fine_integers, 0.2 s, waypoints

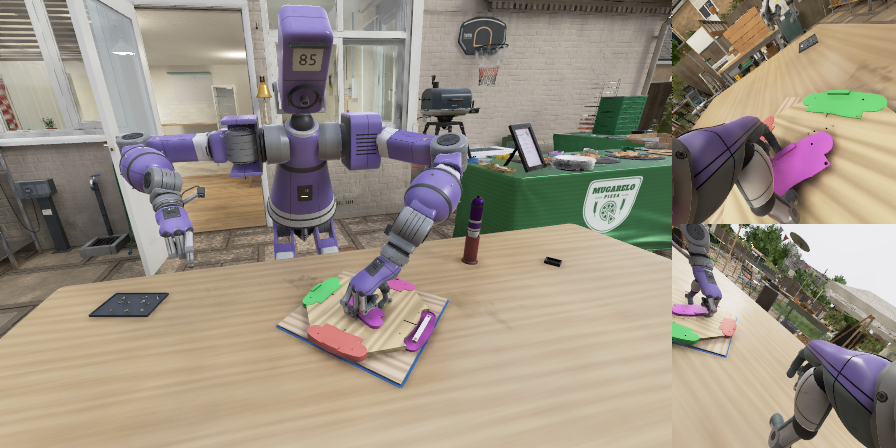R 427 -303 140, 24 9 -97, 91 32 25, 37, tips 15 11 114, 15 83 114, 6 44 74, -10 40 66. L 537 82 22, 0 1 -100, -22 98 2, 37, tips 15 -11 113, 16 -82 113, 6 -44 74, -10 -41 66. Base. Camera 1099 -88 464, -92 17 -36, 19 98 -3
42662,-30320,13957,17240,24324,3145,3721,1488,1092,11353,1476,8260,11437,626,4366,7419,-1019,4037,6633,53703,8177,2155,3491,-31200,-239,3708,1505,-1064,11306,1562,-8177,11343,637,-4366,7412,-1008,-4050,6572,0,0,0

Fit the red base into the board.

42707,-30310,13938,17242,24326,3143,3729,1498,1111,11358,1475,8264,11432,626,4363,7351,-1017,4037,6643,53682,8287,1756,3480,-31185,-355,3766,1482,-1210,11201,1420,-8321,11391,638,-4368,7423,-1007,-4050,6619,2,1,0
